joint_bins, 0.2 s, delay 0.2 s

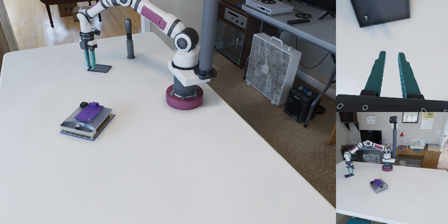R joints 49 57 64 -15 70 -109, 353 -383 66, 4 5 -100, -62 78 1, 24. Camera 478 984 721, -30 -75 -59, -93 38 0

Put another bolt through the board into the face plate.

134 153 81 115 157 113 77
